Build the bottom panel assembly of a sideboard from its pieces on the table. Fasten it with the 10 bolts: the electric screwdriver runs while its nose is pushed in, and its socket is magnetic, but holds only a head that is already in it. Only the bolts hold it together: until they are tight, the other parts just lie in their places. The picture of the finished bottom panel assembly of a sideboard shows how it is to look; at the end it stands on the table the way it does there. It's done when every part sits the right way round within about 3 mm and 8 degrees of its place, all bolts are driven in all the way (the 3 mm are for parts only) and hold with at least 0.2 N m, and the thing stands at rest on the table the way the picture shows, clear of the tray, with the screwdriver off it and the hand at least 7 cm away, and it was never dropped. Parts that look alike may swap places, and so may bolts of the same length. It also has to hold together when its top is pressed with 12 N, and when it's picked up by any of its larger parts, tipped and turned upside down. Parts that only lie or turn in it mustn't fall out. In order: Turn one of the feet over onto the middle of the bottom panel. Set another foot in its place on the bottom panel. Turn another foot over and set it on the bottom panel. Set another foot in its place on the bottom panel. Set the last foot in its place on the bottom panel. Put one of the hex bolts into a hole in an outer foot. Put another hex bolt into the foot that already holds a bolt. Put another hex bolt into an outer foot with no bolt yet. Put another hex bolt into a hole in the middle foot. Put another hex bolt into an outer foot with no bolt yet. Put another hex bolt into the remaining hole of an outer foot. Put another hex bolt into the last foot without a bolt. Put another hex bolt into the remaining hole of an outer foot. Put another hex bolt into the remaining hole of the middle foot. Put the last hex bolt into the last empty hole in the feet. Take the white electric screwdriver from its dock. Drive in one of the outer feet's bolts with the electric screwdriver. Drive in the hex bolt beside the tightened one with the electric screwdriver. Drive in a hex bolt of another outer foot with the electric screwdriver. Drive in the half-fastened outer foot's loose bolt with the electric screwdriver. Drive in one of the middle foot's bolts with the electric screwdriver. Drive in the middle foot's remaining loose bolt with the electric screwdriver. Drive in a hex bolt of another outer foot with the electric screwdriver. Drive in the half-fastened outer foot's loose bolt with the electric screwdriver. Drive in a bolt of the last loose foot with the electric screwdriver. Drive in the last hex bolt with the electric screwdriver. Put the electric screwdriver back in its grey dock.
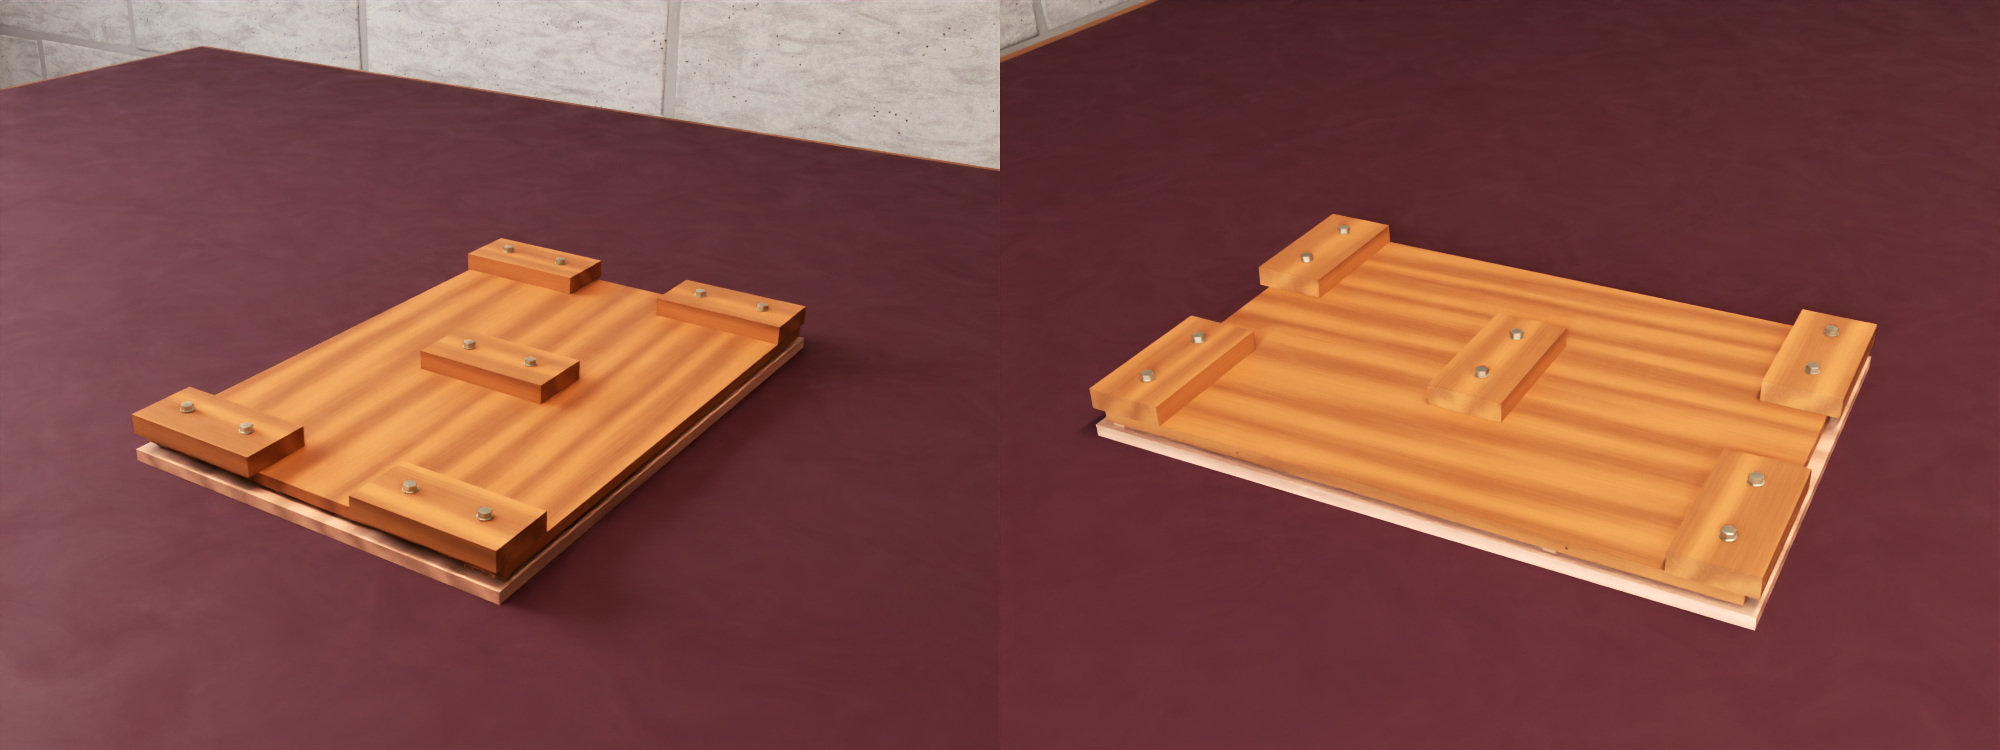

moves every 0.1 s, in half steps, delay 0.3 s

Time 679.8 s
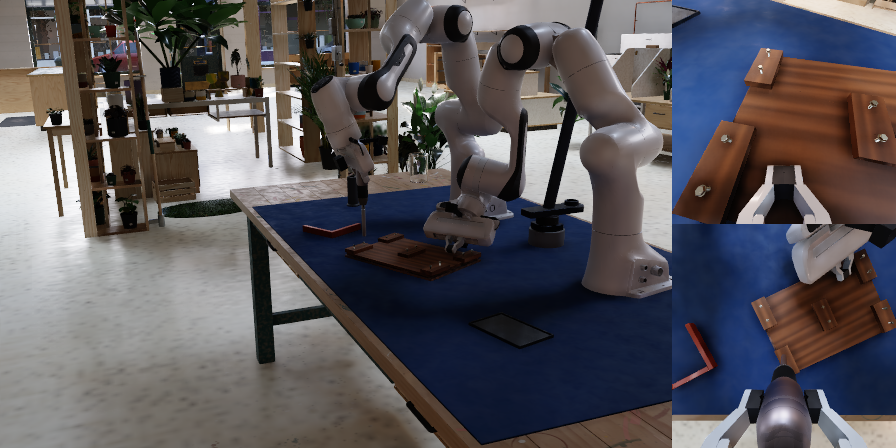C515 R519603734536593512532500405034e579499800 L576650714454558433417500556000e627515698

R500508500
R500504500
R499504502
R499506502
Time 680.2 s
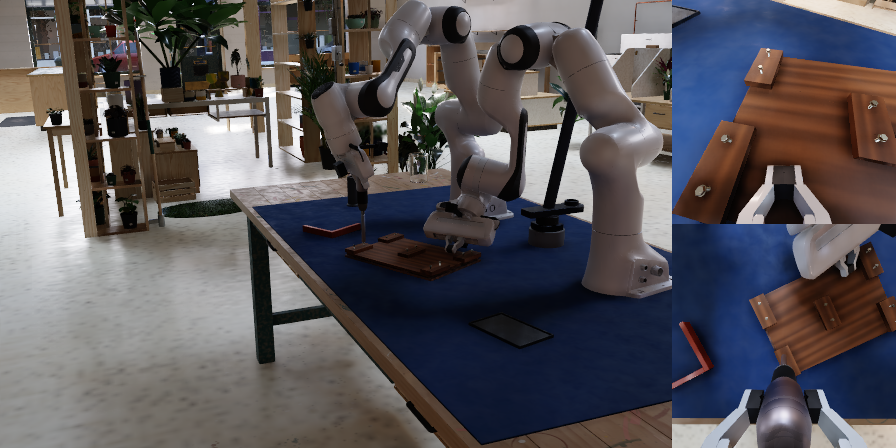C515 R519607734535593512532500405034e578500799 L576650714454558433417500556000e627515698

hold
R499506502
R501508503
hold
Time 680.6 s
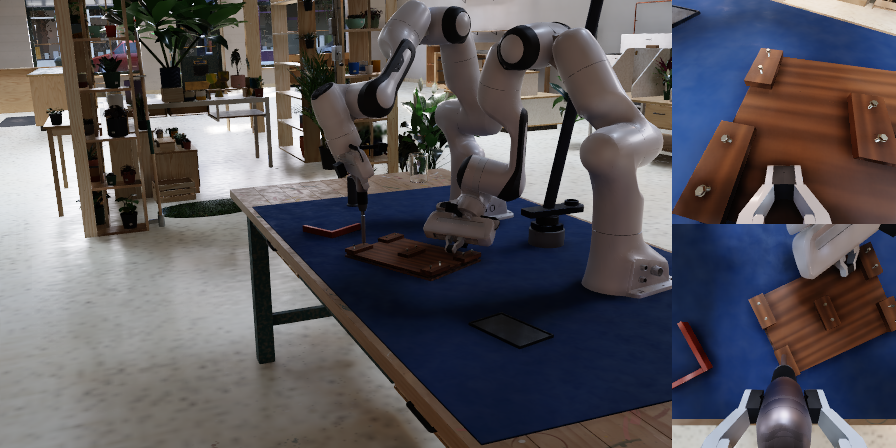C515 R519607734535593512532499405034e578500799 L576650714454558433417500556000e627515698

R499508502
R499508502
R502508501
R502508501
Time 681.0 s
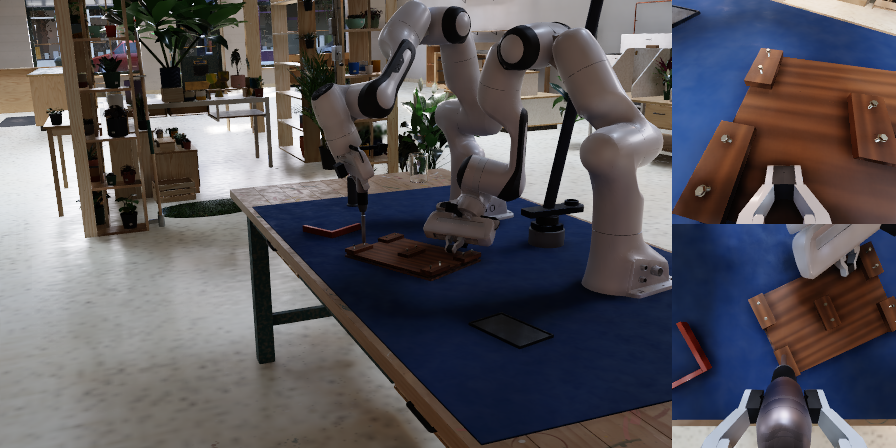C515 R519607734535593511532499405034e578500799 L576650714454558433417500556000e627515698

hold
R499508502
R499508502
hold
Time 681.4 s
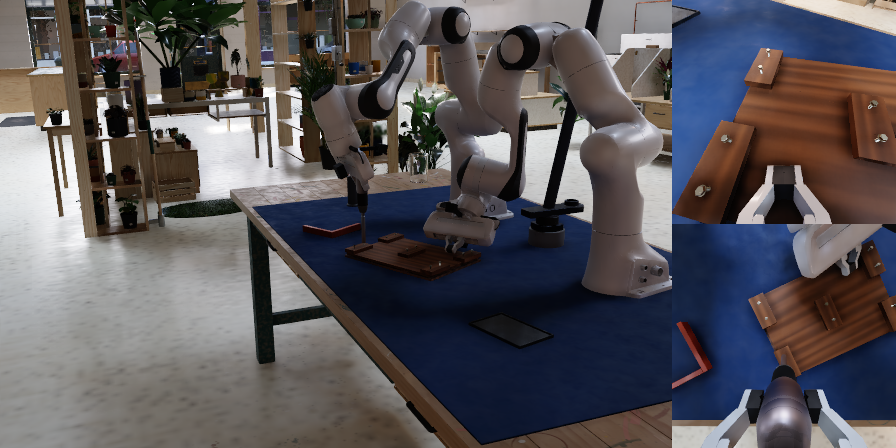C515 R519608734535593512532500405034e577501799 L576650714454558433417500556000e627515698

R502508501
hold
hold
hold
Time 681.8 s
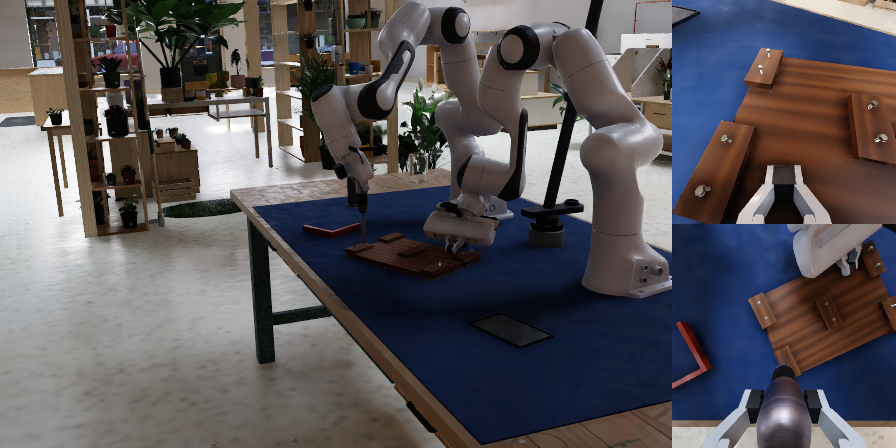C515 R519608734535593512532500405034e577501799 L576650714454558433417500556000e627515698

hold
hold
hold
R502508501
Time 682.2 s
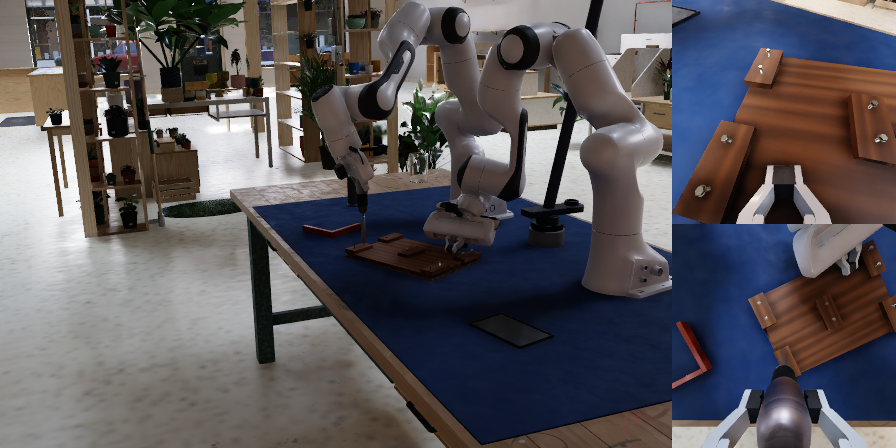C515 R519608734535593512532500405034e577501799 L576650714454558433417500556000e627515698

hold
hold
hold
hold
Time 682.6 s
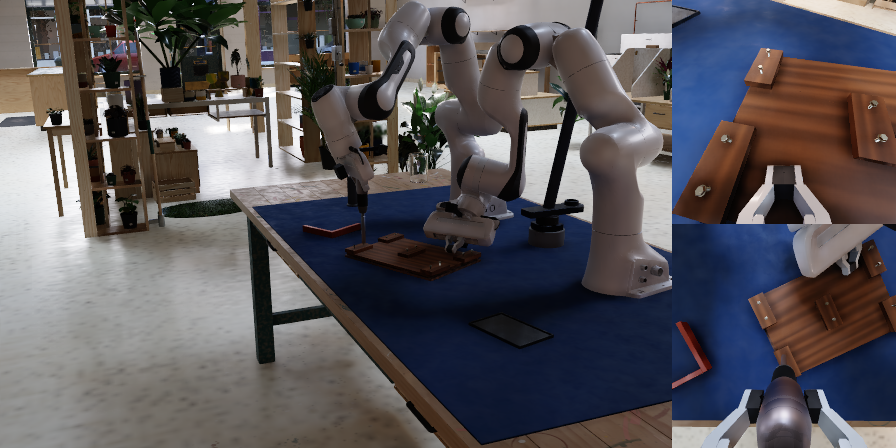C515 R519608734535593512532500405034e577501799 L576650714454558433417500556000e627515698

hold
hold
hold
hold
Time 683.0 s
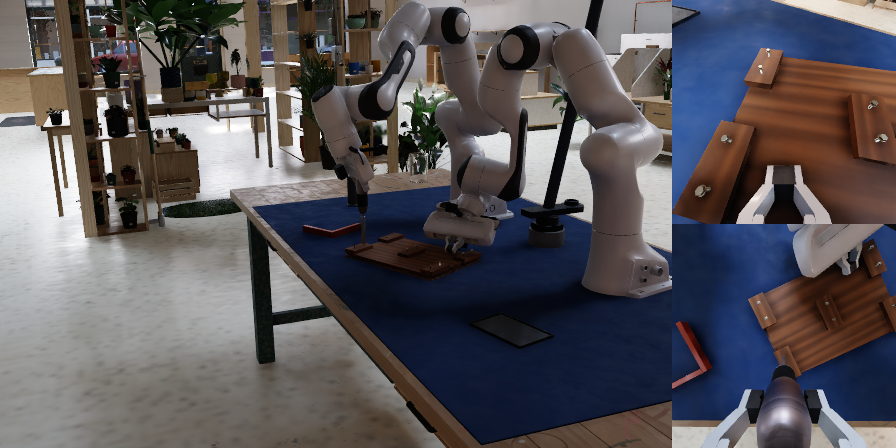C515 R519609734535593512532500405034e577501799 L576650714454558433417500556000e627515698

hold
hold
hold
hold
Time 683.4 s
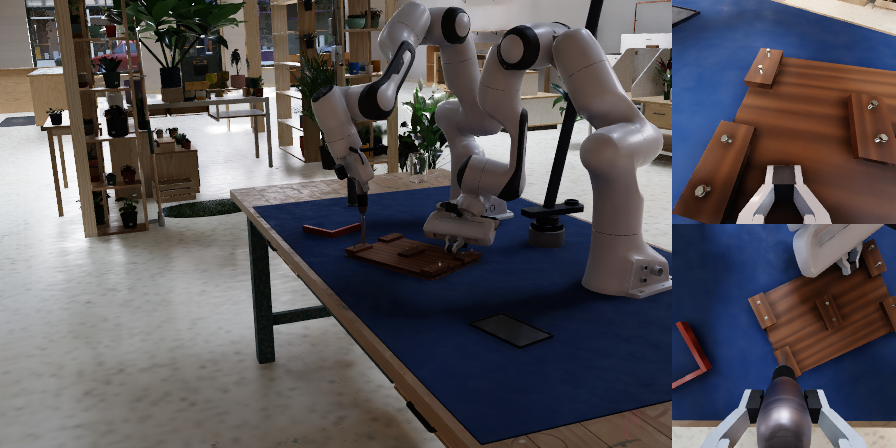C515 R519609734535593512532500405034e577501799 L576650714454558433417500556000e627515698

hold
hold
hold
hold
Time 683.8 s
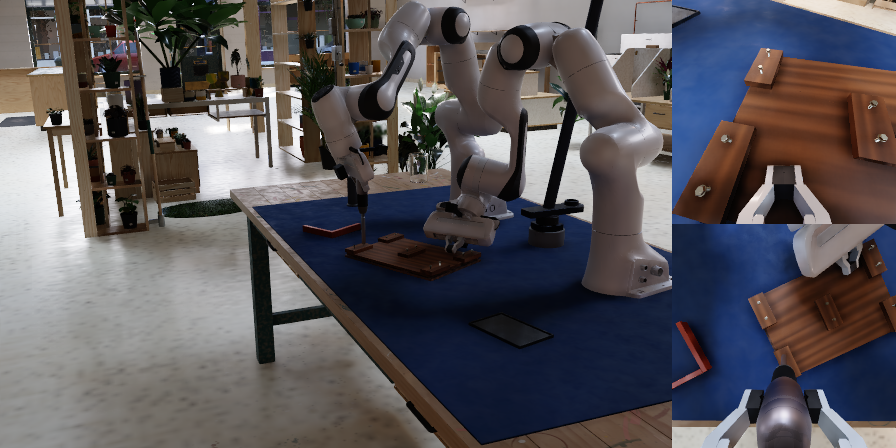C515 R519609734535593512532500405034e577501799 L576650714454558433417500556000e627515698

hold
hold
hold
hold
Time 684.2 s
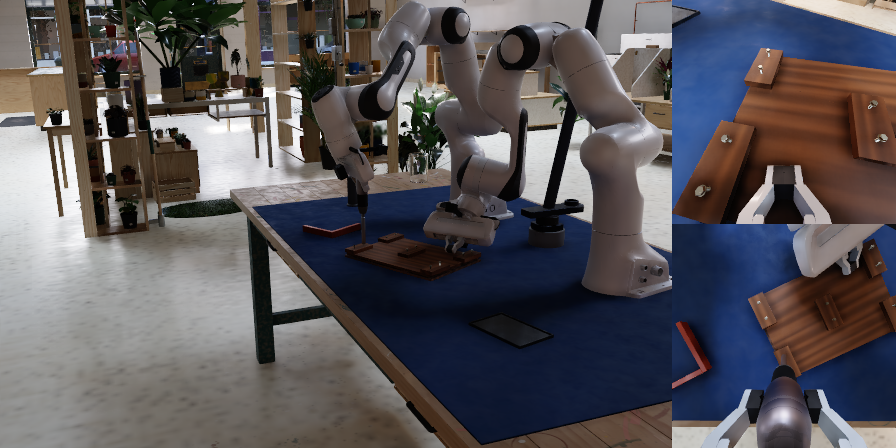C515 R519609734535593512532500405034e577501799 L576650714454558433417500556000e627515698

hold
hold
R500506500
hold
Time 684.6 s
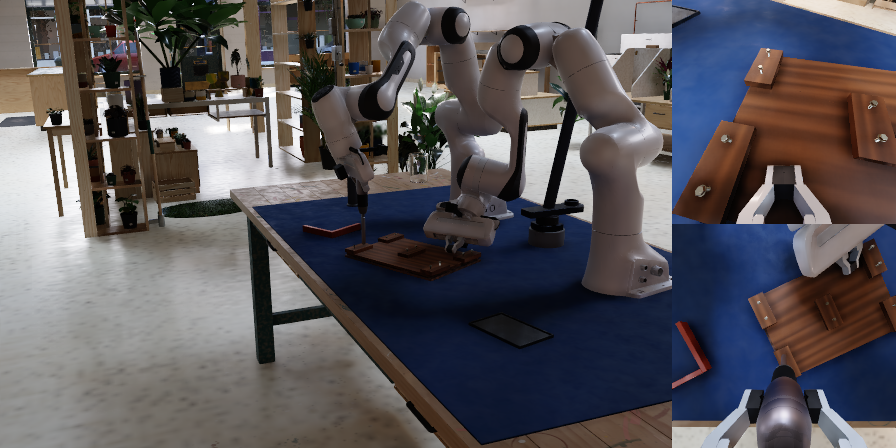C515 R519609734535593512532500405034e577501799 L576650714454558433417500556000e627515698

hold
hold
hold
R502506501
